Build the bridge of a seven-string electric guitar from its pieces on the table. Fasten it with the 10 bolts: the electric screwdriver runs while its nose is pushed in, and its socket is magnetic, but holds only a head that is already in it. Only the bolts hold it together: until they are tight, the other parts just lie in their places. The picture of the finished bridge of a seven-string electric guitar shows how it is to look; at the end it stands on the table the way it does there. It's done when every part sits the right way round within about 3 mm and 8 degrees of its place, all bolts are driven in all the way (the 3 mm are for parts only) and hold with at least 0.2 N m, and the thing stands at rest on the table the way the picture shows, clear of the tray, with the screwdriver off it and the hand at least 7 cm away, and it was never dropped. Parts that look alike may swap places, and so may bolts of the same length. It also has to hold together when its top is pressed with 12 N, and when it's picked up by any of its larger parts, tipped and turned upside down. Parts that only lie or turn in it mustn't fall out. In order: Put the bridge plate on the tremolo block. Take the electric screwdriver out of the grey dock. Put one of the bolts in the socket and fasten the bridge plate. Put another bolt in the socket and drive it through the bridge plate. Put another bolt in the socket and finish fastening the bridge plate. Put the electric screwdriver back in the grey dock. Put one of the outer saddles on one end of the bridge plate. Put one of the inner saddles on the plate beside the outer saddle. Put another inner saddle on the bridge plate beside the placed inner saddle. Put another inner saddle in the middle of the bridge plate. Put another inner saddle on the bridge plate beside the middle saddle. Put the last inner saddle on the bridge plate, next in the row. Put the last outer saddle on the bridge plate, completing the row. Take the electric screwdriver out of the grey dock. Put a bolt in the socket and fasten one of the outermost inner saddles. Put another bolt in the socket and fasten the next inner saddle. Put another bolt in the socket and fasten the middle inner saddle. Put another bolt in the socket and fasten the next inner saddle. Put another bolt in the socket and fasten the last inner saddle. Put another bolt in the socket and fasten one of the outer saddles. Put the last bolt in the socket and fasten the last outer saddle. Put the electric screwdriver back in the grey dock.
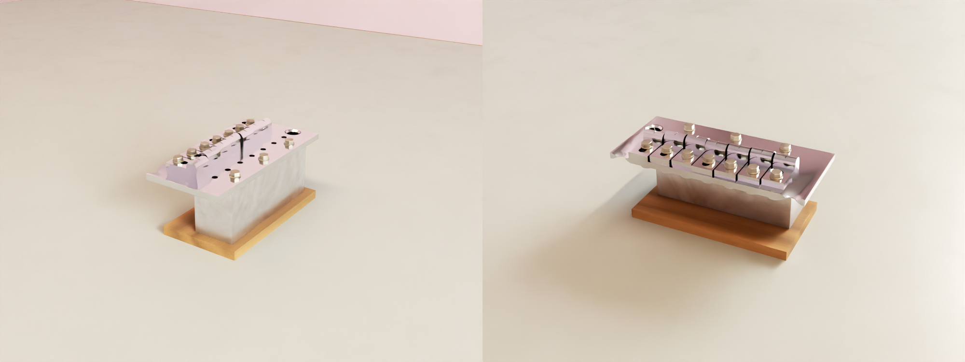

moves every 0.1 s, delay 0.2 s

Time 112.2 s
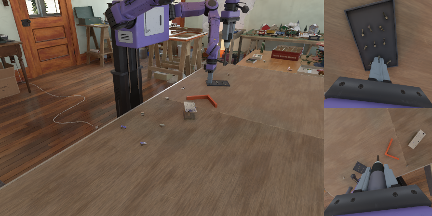C526 R583545545502600501424502435034e501493526 L578627606499600500459500409002e582517668

R471503482500495500500 L496483496502488505500
R462504476500493500500 L493486491503484507500
R457505472500492500500 L492491487503481508500
R455507470500491501500e460500460 L492494485503480508500
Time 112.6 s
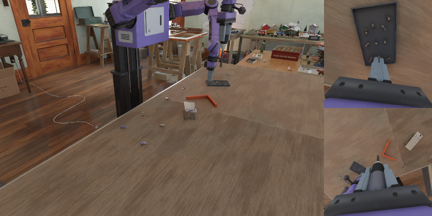C526 R574547540502600500428502431034e494491516 L578622605493600501471499404002e582514668

R454507470500491501500 L492496485504480508500e501503487
R454506471500491501500 L492496485504480508500
R456506473500492501500 L492496485504479508500
R458505474500492501500 L491496484504479508500
